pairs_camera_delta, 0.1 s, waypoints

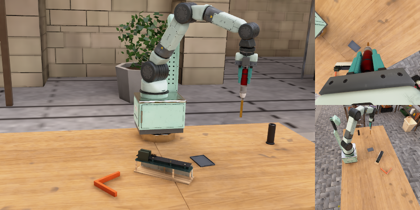R 398 -113 1585, -1 94 34, 96 10 -25, 30. Camera 693, 3 -96 -26

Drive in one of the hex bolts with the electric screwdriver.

position x=-47 y=+7 z=-29 rotation rx=+0.0 ry=-1.7 rz=-0.8 grip=-30
